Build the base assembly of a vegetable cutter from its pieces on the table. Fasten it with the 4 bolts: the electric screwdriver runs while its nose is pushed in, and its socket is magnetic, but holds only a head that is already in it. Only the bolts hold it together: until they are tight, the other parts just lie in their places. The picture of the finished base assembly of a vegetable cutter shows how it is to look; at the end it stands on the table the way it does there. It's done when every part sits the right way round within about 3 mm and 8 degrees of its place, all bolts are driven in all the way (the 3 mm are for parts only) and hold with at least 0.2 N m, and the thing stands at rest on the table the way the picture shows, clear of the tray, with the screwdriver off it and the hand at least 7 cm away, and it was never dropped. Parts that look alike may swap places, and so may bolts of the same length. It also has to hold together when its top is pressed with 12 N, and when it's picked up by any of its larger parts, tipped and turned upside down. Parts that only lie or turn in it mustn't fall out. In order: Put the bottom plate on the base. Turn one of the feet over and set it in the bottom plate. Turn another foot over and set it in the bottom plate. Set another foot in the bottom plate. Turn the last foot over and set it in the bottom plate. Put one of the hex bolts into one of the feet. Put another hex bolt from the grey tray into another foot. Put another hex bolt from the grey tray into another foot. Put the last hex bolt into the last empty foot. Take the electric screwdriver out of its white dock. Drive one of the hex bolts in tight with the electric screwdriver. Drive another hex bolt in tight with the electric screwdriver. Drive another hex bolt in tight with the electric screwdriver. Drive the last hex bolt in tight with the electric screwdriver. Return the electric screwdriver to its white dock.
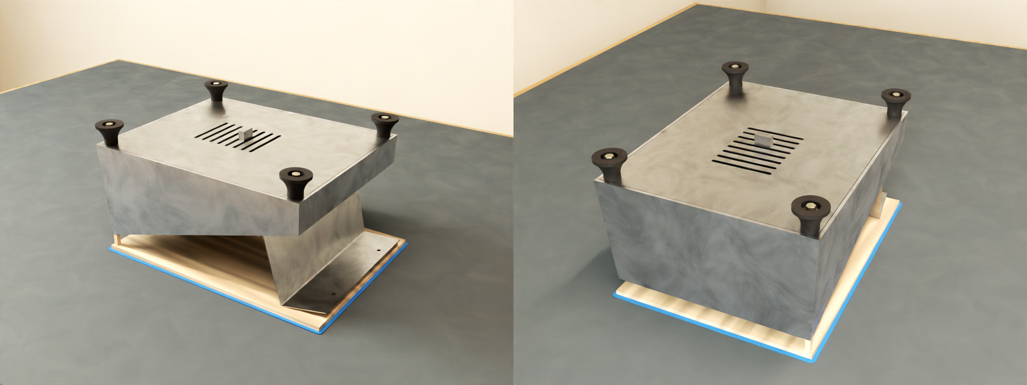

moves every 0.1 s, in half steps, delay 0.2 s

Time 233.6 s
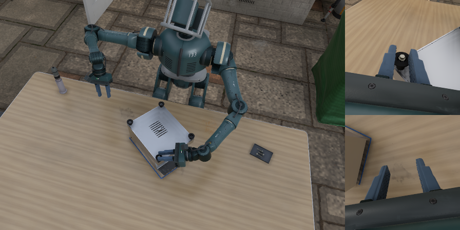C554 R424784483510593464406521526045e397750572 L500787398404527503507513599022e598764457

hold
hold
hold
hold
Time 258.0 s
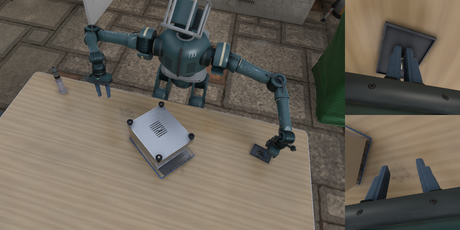C554 R424784483510593464406521526045e397751572 L651830429484598507457500410007e654756497

L493456503
L478434505
L458422509
L432426509
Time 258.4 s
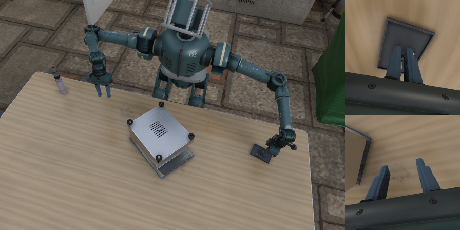C554 R424784483510593464406521526045e397751572 L650824430485599507457500410007e655754500

L413436510
L402444510
L400450514
L398460514
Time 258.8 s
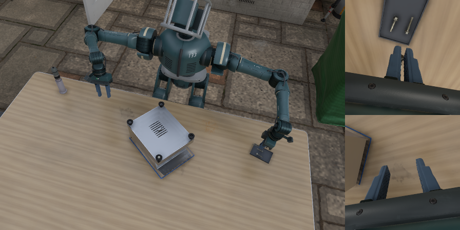C554 R424784483510593464406521526045e397751572 L637811431485599507457500410007e656752502

L396464515
L398466514
L396466515e481492465
Re501498502 L393470514
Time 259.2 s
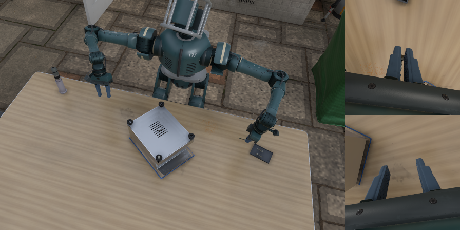C554 R424784483510593464406521526045e397751572 L613800435485599507457500410007e654752497

L392474512499502503500e472494453
Re500506500 L394476511493508503500
L392474510485516506500e472492458
L391478509473528509500
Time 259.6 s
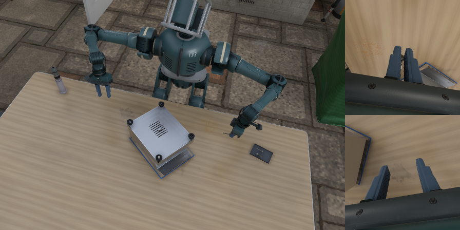C554 R424784483510593464406521526045e397749573 L590794438484599506456499410007e648751487

L389474505464536508500
L388478506459540506500
L387478504457542505500
L390478507456542503500
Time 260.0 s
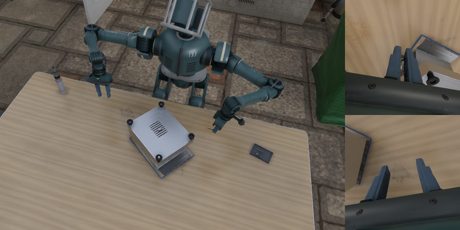C554 R424784483510593464406521526045e397750572 L567789439479597490439479424007e641750479

L391476509456540499500e442488450
Re500504500 L391476509455538495500
L390478507454538493500
L388480507453536491500e409486447
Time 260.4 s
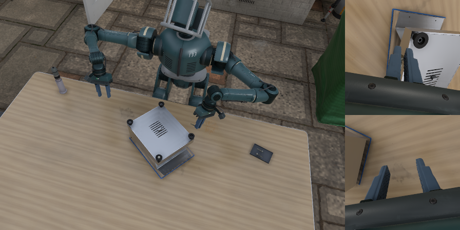C554 R424784483510593464406521526045e397750573 L543784441473590466420459456007e629749468

Re500500500 L388478507452534490500
L386482508453532485500e387476458
L388486506451530481500
L389482503450528480500
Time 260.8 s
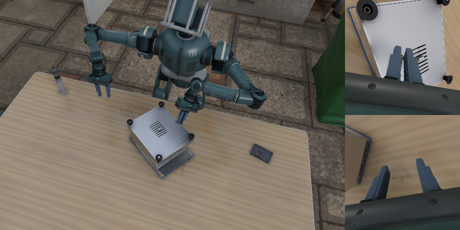C554 R424784483510593464406521526045e397751572 L519780442467577445410457493007e607745458

L388484506450528478500
L389484509451526475500
L390484511450522473500
L391486513449518471500
